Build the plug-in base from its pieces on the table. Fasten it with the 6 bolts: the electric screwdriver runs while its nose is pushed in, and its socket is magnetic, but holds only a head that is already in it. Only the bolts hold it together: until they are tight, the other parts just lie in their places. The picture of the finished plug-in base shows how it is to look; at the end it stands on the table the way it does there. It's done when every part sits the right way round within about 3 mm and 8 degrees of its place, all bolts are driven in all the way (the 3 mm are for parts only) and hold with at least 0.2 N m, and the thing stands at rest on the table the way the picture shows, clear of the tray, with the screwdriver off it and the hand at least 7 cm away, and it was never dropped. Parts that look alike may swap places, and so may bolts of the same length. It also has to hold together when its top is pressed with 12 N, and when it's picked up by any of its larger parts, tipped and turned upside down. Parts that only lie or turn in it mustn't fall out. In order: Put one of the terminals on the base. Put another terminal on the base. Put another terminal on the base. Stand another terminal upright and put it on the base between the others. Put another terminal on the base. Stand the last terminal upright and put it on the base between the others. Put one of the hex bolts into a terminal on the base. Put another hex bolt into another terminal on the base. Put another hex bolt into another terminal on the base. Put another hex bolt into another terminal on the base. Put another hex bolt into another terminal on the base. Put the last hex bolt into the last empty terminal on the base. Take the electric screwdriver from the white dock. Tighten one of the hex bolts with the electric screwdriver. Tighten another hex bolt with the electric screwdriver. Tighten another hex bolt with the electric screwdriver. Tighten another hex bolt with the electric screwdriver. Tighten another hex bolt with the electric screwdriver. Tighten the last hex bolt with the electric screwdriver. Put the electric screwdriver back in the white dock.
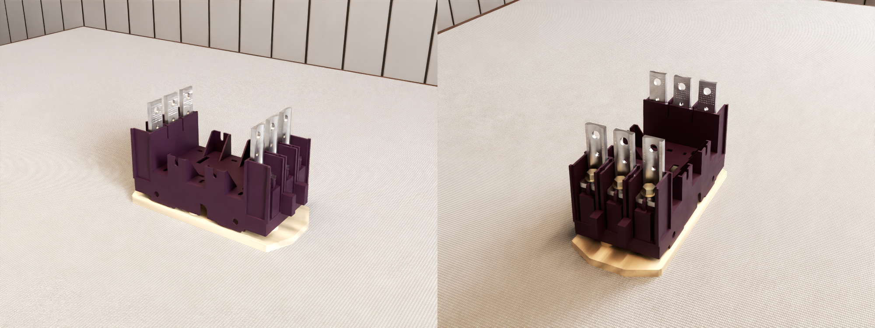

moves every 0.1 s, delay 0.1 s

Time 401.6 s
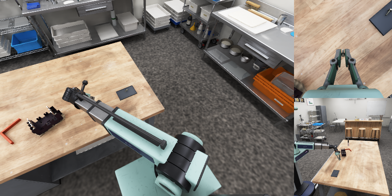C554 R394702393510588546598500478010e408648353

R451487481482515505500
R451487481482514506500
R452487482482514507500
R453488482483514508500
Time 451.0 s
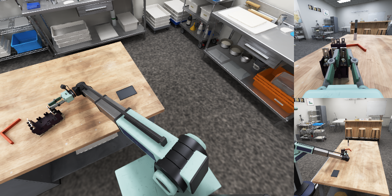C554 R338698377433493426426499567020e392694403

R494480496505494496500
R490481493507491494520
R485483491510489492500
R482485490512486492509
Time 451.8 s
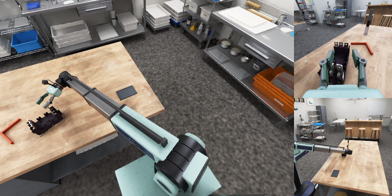C554 R329687372454520413411499546055e375672405

R487493491510490495500
R491495494507493497500
hold
R497499498502498499500
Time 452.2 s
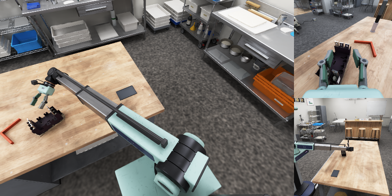C554 R325685369466532411406499535055e363663404

hold
hold
hold
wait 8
B501505500
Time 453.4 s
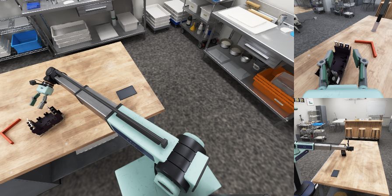C554 R324685368467533411406499534055e362662403

B501514500
B500527500
B499538500
B500548500
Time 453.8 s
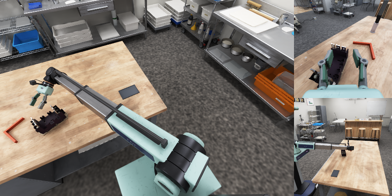C554 R321682365467533411406499534055e360659401

B501556500
B500563500
B499566500
B500567500
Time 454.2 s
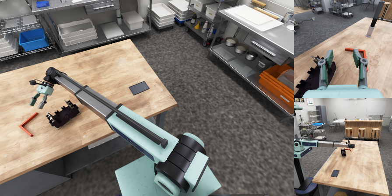C555 R318683357468533411406499533055e356660392

B501565500
B500562500
B500556500
B500548500
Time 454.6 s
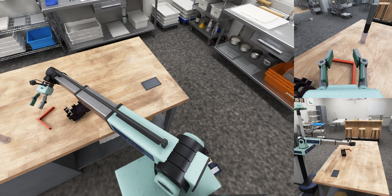C556 R324686356469533411406499533055e364662393

B500538500
B500527500
B500515500
hold
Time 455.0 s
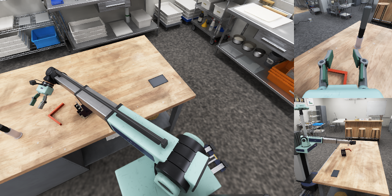C554 R327684363468533411406499533055e365660399

hold
hold
hold
hold
hold
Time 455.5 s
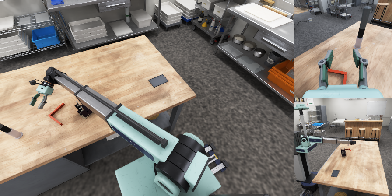C554 R327684363468533411406499533055e364660399

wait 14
R499499499501499500500
R496497497503497499500
R493495495505495498500
R489491492508492497500
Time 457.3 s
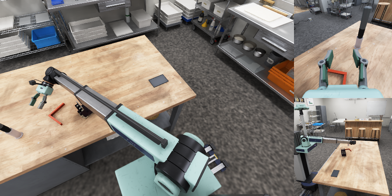C555 R328684365469534411405499533055e365660400

R485488489512489497500
R482486486514486497500
R481485486516484497500
R480484486517484497500
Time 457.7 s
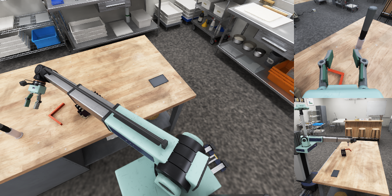C555 R324681362481546413402499521055e354651397

R480484485517484498500
R480484484517484499500
R480484484517483499500
R480484484518483500500
